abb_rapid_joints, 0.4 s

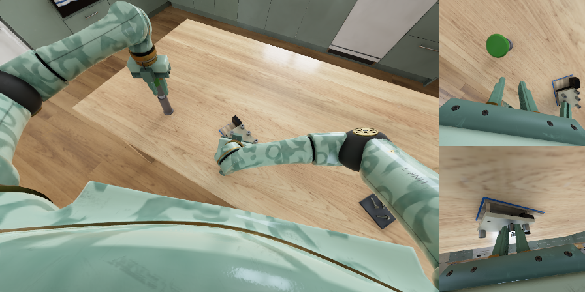R joints 66 8 -110 99 48 -110 -33, 441 -1 55, 70 -7 -71, 7 100 -2, 15. L joints 70 49 -63 93 113 -118 90, 510 301 191, 0 0 -100, 19 -98 0, 29. Torso joints 347. Base. Camera 125 12 603, 45 9 -89, 19 -98 0
T_ROB_R: MoveAbsJ [66.3,8.0,-110.1,99.0,48.2,-109.6,-33.1], vmax, fine, tool0;
T_ROB_R: g_MoveTo 14.6;
T_ROB_L: MoveAbsJ [69.7,48.8,-63.3,92.6,113.0,-118.4,89.7], vmax, fine, tool0;
T_ROB_L: g_MoveTo 28.7;
Set_torso [346.5];
Set_base [0.0,0.0,0.0];

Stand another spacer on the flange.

T_ROB_R: MoveAbsJ [66.0,7.7,-110.4,98.2,47.8,-109.0,-33.2], vmax, fine, tool0;
T_ROB_R: g_MoveTo 28.6;
Set_base [0.0,0.1,0.0];
